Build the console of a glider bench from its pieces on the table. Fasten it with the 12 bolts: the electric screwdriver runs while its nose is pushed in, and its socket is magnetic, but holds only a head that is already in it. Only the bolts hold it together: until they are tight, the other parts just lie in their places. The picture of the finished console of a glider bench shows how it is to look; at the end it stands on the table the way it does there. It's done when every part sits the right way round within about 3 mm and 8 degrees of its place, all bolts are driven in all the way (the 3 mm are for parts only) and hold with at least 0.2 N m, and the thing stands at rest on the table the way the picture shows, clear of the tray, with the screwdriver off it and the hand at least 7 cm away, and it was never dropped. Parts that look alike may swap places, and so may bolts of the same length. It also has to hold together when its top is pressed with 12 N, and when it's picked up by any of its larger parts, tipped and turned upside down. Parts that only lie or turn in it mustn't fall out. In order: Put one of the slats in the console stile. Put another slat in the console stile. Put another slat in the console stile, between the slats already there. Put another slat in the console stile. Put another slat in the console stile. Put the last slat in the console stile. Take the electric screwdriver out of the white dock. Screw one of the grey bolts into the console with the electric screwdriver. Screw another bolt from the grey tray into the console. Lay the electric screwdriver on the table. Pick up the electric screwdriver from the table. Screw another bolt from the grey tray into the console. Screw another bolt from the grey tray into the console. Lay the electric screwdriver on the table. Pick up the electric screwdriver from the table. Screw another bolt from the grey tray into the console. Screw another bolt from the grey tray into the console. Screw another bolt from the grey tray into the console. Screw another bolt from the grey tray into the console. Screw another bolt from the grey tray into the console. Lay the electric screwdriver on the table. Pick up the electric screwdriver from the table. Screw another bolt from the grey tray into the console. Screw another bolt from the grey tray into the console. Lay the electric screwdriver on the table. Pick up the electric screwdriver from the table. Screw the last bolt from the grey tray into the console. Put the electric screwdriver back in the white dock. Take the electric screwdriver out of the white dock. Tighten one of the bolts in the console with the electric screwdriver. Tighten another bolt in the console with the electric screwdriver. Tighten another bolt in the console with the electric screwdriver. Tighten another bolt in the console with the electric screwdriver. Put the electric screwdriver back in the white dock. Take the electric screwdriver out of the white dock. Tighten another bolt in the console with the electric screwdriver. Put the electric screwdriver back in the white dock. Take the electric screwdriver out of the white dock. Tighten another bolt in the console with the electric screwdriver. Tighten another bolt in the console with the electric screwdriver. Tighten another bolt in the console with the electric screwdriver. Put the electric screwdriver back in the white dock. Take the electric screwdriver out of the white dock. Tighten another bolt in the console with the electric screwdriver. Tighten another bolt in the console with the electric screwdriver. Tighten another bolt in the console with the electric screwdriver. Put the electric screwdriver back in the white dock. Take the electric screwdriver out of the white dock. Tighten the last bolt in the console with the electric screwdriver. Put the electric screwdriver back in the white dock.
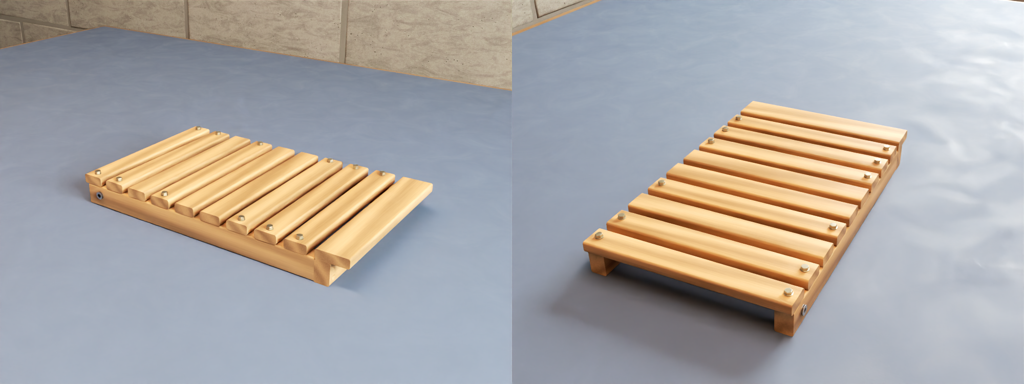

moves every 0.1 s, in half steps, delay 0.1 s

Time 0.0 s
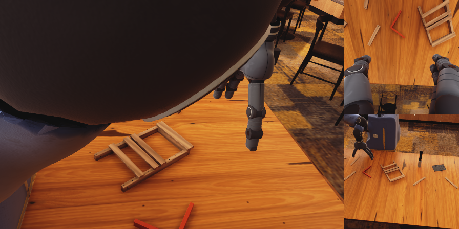C536 R546585376500600500484500599152t500408677i515590678m485590678e494500279

R496498502
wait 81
Re510496498
hold
Re511494495
hold
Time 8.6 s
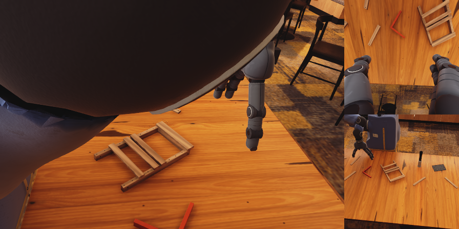C536 R546585376500600500484500599152t500408677i515590678m485590678e495499278

R499498503e513492495
hold
Re515490494
Re517490493
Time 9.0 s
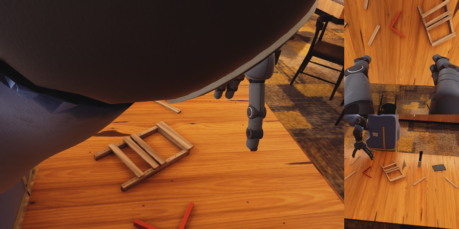C536 R546585376500600500484500599152t500408677i515590678m485590678e497497277

Re517486493
Re515490494
Re515488494
Re517488493
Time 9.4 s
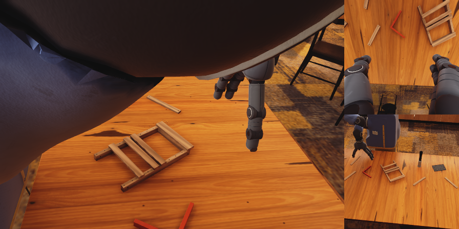C536 R546585376500600500484500599152t500408677i515590678m485590678e500493276

Re518486492
Re518486492
Re519484494
Re519484494
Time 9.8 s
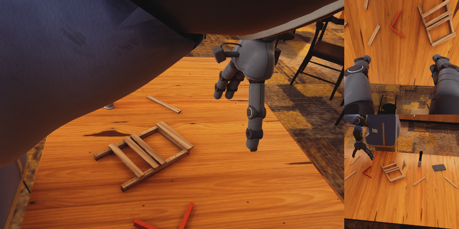C536 R546585376500600500484500599152t500408677i515590678m485590678e503489275

Re519484494
Re519484494
Re519482494
Re520482496
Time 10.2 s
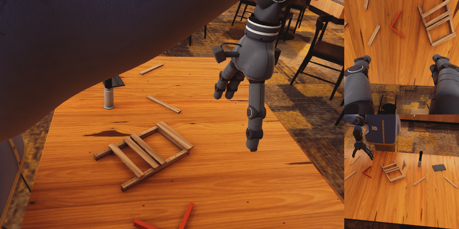C536 R546585376499600500484500599152t500408677i515590678m485590678e507484274

Re520482496
Re520482496
Re518482497
Re518482497
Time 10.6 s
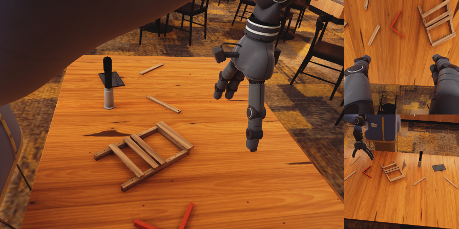C536 R546585376499600500484500599152t500408677i515590678m485590678e509481274

Re521482498
Re521480498
Re521480498
Re521480498
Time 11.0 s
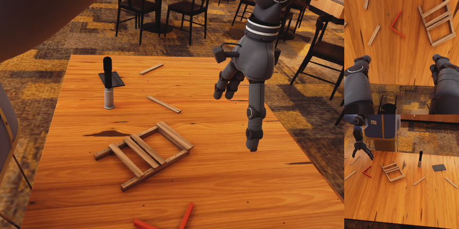C536 R546585376500600500484500599152t500408677i515590678m485590678e513476274

Re521480498
Re522482500
Re522482500
Re520480500
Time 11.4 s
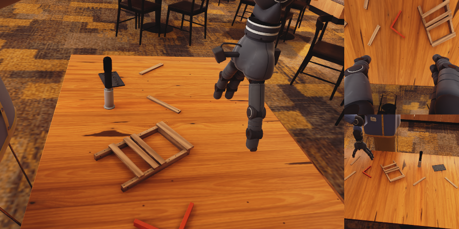C536 R546585376499600500484500599152t500408677i515590678m485590678e516471275

Re520482500
Re520482500
Re520484500
Re518484501
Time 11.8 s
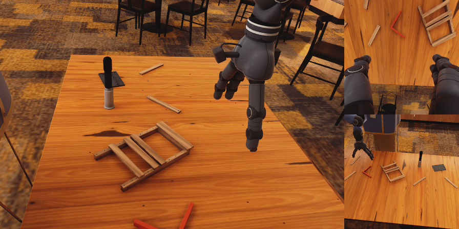C536 R546585376499600500484500599152t500408677i515590678m485590678e520466275

Re516484502
Re516486502
Re515488500
R496496502
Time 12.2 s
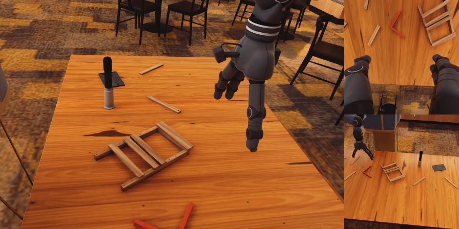C536 R546585376499600500484500599152t500408677i515590678m485590678e523462276

Re512490502
Re514486503
Re514486503
hold
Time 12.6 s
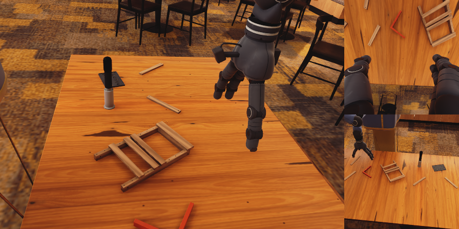C536 R546585376499600500484500599152t500408677i515590678m485590678e526458277

Re512494502
Re512490502
hold
R496498502e509496501
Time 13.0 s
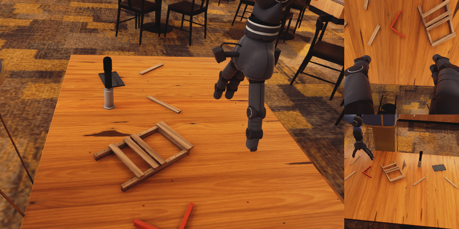C536 R546585376499600500484500599152t500408677i515590678m485590678e527456278

hold
hold
Re507498501
hold
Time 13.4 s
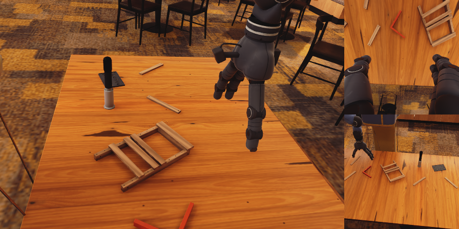C536 R546585376499600500484500599152t500408677i515590678m485590678e528454278

R497494503
hold
hold
Re504498500
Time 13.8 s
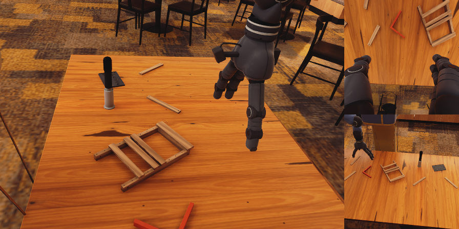C536 R546585376500600500484500599152t500408677i515590678m485590678e529454279

hold
hold
hold
hold
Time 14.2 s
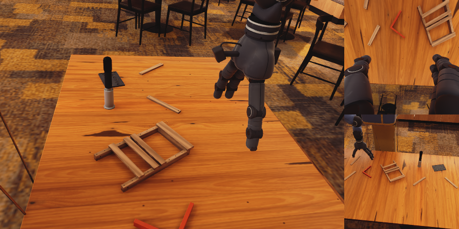C536 R546585376499600500484500599152t500408677i515590678m485590678e529453279

hold
hold
hold
B500501502
B499508509
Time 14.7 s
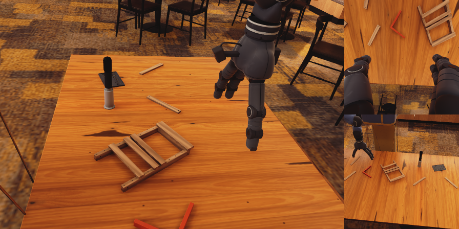C536 R546585377500600500483500599152t500408677i515590678m485590678e529453279

B497517520
B495527532
B493536543
B491544553
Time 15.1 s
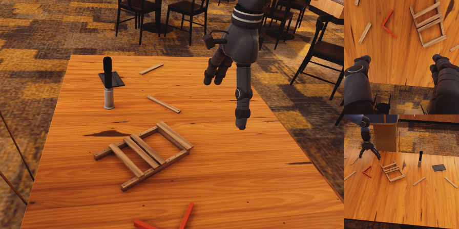C536 R541585398499600501476499597152t500408677i515590678m485590678e531453296

B490551562
B488557568
B487561573
B487563576
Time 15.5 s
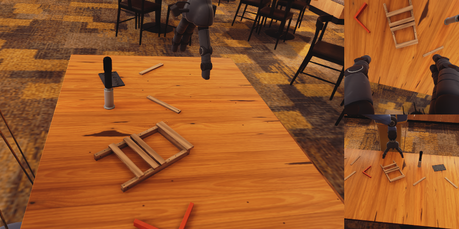C536 R521585452499600500458500591152t500408677i515590678m485590678e531453346

B486563576
B486562575
B488559572
B489555566
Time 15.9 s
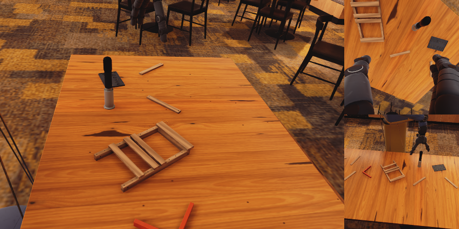C536 R479585514500600500436500577152t500408677i515590678m485590678e514453421

B490549558
B492541549
B494532539
B496523528
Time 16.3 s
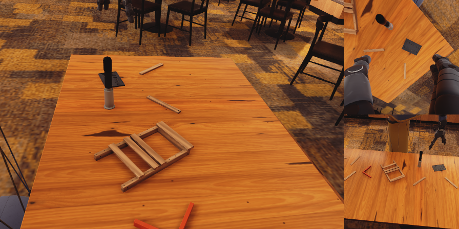C536 R447585546500600500425500566152t500408677i515590678m485590678e496453459

B497513516
hold
hold
hold
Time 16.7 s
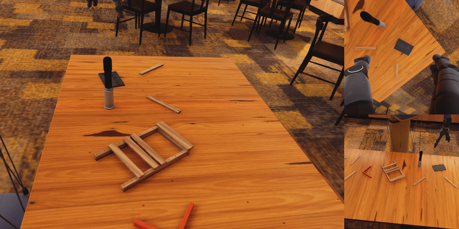C536 R441585551500600500423500564152t500408677i515590678m485590678e492453466

hold
hold
hold
R496498500
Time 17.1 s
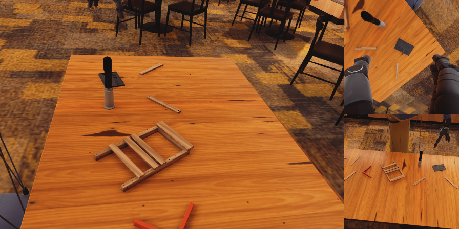C536 R441585551499600500423500564152t500408677i515590678m485590678e492453466

hold
hold
hold
hold
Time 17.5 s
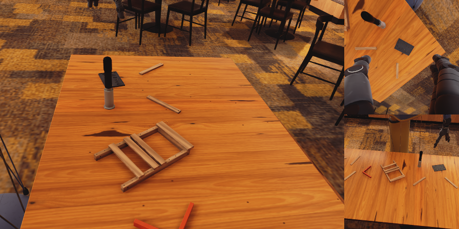C536 R442585551499600500423500564152t500408677i515590678m485590678e492453466

hold
hold
hold
hold
hold
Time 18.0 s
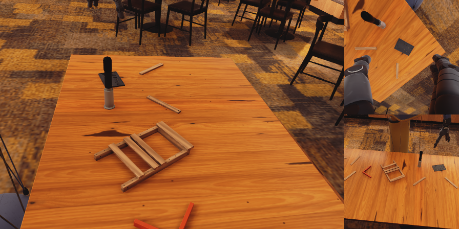C536 R441585551499600500423500564152t500408677i515590678m485590678e492453466

hold
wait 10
R499502503t500503500i500498500m500498500
R509516511t500507503i500495502m500495502
R523534523t500514505i500489504m500489504
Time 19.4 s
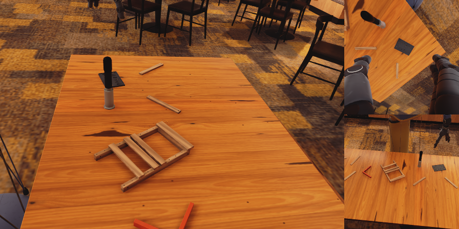C536 R442587552499600500423500564152t500411677i515588679m485588679e492454467

R536554534t500521506i500483505m500483505
R545568544e500548530
R548574547502498499500t500515502i500488502m500488502
R548574547t500506500i500495500m500495500
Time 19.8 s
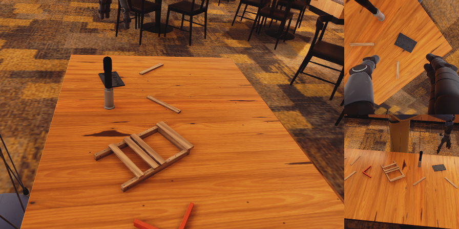C536 R451599560499600499423500564120t500430683i515573683m485573683e492461471

R547572545t500507500i500494500m500494500
R548574547t500503498i500497499m500497499e490556539
R548574547501498497500t500508498i500493499m500493499
R546574548t500505497i500495498m500495498
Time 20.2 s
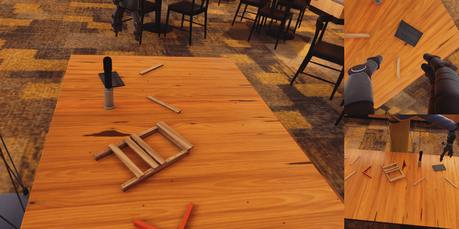C536 R464618571499600499423500563104t500439682i515565683m485565683e490476481

R546576548t500510497i500491498m500491498
R548574547t500507497i500493498m500493498
R548574547504498498500t500512497i500489498m500489498
R549574549t500508497i500490497m500490497e481590532
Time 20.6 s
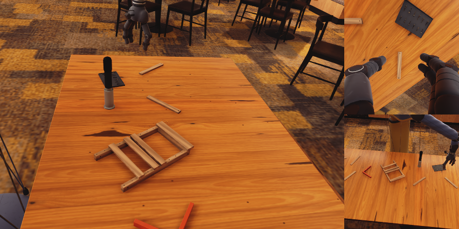C536 R474633581499600499422500563085t500449679i515556681m485556681e487487488

R549572549t500513496i500486497m500486497
R548570547t500517496i500482497m500482497e468592537
R546562548t500519496i500481497m500481497
R541558539t500515496i500485497m500485497
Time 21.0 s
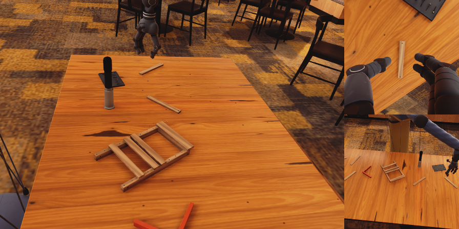C536 R485649591499600499422499562051t500465674i515539677m485539677e482505495

R526542530t500509496i500491497m500491497e465568530
R517520519e478554516
R507508506t500501498i500499498m500499498
R500498500t500500498i500499498m500499498
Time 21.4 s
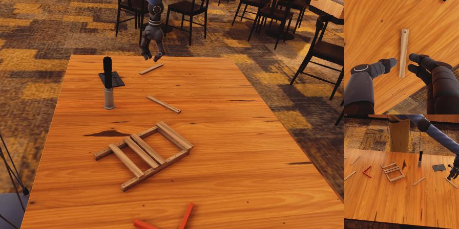C536 R491658597499600500422499562027t500477670i515527674m485527674e475518501

Ri500500498m500500498
Rt500500498i500500498m500500498
Rt500500498i500500498m500500498
Rt500500498i500500498m500500498
Rt500500498i500500498m500500498
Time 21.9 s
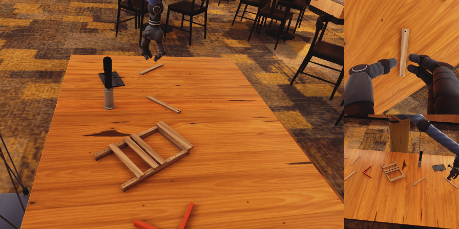C536 R491658597500600500422499562026t500478666i515526670m485526670e475518501

hold
Rt500500498i500500498m500500498
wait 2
Rt500499499i500500499m500500499
Rt500500498i500499498m500499498
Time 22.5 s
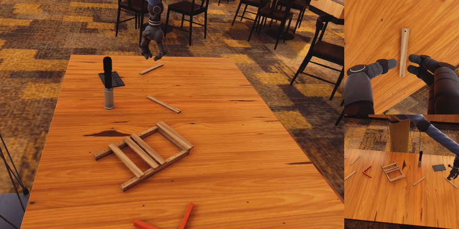C536 R491658597500600500422499562025t500478664i515526668m485526668e475518501

Rt500500497i500499496m500499496
Rt500488500i500502493m500502493
Rt500493496
Rt500495497
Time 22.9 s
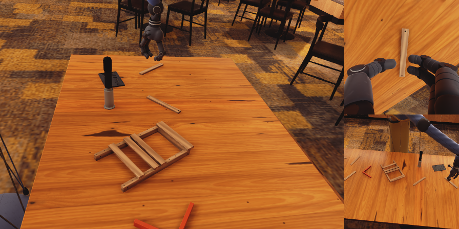C536 R491658597500600500422499562030t500472662i515525662m485525662e475518501

hold
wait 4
R497498499
R498510501
R497524503500498500500
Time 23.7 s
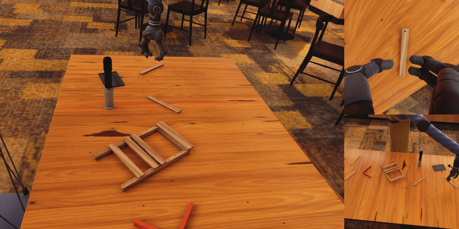C536 R491658597500600501422499562034t500471659i515527660m485527660e475518501

R494542507
R493556509t500502500i500499500m500499500
R495552509
R497540503t500503500i500497500m500497500
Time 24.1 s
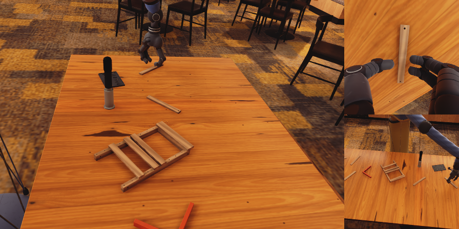C536 R491670599499600500421499562032t500472659i515527660m485527660e468529505

R498526501t500502499i500499499m500499499
R497520499t500504499i500498499m500498499
R497508499t500506497i500496498m500496498
Rt500505498i500497499m500497499
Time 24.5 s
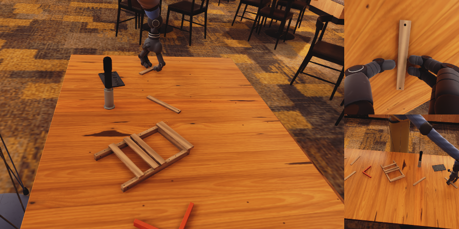C536 R491675600499600500421499562027t500475658i515525659m485525659e466533506

Rt500498501i500500501m500500501
hold
hold
hold
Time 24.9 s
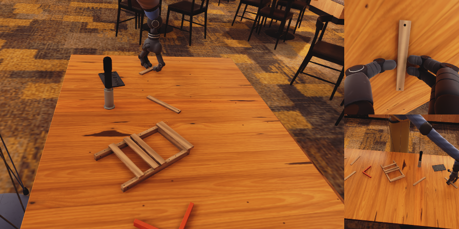C536 R491675600500600500421499562027t500475658i515524660m485524660e466533506

hold
Rt500502500i500498500m500498500
R497498499
Rt500504499i500497499m500497499
Rt500505498i500496498m500496498
Rt500505498i500496498m500496498
Ri500496499m500496499
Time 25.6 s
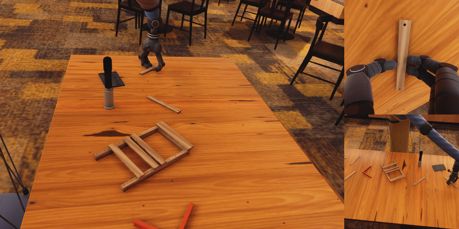C536 R491676600499600500421499562020t500478657i515521659m485521659e466533506

Rt500503499
R497498497i500497500m500497500
Rt500504498i500497499
Ri500496499m500496499
Rt500505498
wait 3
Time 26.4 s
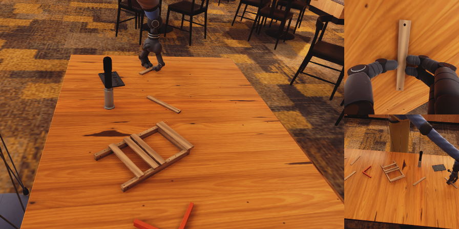C536 R491675600500600501421499562016t500480657i515519659m485519659e466533506

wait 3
R497494497
R497474497
R498448496i500495499m500496499
R500418489499498498500t500505498
R502412469497492499500
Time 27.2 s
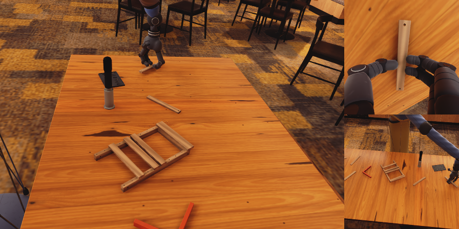C536 R491670600500600501421499562016t500480658i515519659m485519659e469529505

R506434437498484501500t500506497m500495498
R511466408499476503500
R514488394499472503500
R513496392498470501500
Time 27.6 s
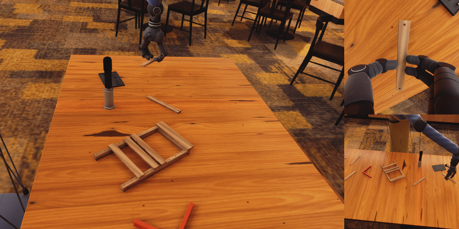C536 R493656584500600501413500550016t500480658i515518660m485518660e488512487

R513498392498470501500i500495498e555472425
R513498392499470503500
R513498392499470503500
R516494393498470501500e547498411
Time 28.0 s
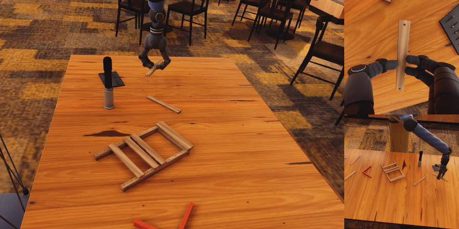C536 R496657561500600501404500529016t500480658i515518660m485518660e501505468

R513498392498470501500
R513496392498472501500e539500407
R512490395498472501500e537508402
R510498391498470501500e534530392
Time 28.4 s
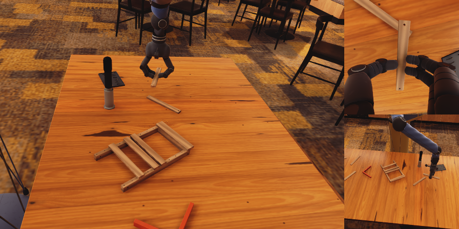C536 R499656537501600501400501506016t500480658i515518660m485518660e510506446

R514496394498470501500e529522394
R512500395498470501500
R512498395498472501500
R512496395498472501500e514514396
